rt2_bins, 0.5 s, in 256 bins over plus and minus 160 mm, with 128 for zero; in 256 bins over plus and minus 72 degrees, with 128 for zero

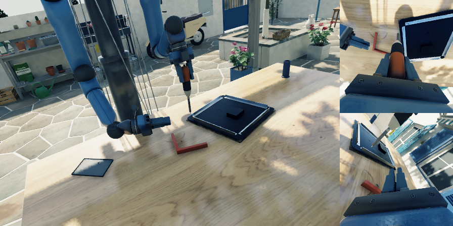R 464 22 871, 37 93 -4, 45 -14 88, 9. L 418 169 1009, 24 -2 -97, 12 99 1, 38. Base. Camera 1183 -272 1342, -80 35 -49, 47 87 -16

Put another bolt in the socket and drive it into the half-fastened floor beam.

0 115 112 125 81 72 172 230 102 162 106 128 128 137 175 128 128 128
